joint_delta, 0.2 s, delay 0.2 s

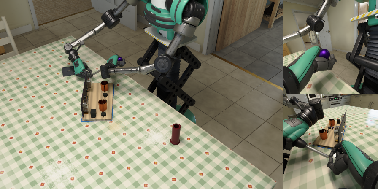R joints 36 26 -32 52 92 -85 -49, 436 -162 25, -57 34 -75, 51 86 0, 0, tips 17 39 106, 19 51 108, 7 45 62, -10 43 56, -22 42 51. L joints 33 5 -52 64 100 -93 -69, 255 -97 77, -68 -18 -71, 31 81 -50, 0, tips 36 -63 103, 20 -36 69, 6 -35 70, -9 -31 66, -21 -30 64. Torso joints 317. Base. Camera 989 1219 1069, -43 -64 -63, -83 56 -1

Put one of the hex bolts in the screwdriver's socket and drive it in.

R498501500503500500501500t503514491i503486490m500500501r500499500l501500501 L505493499484499499493500t499498499i500490488m500492488r499491485l500491483
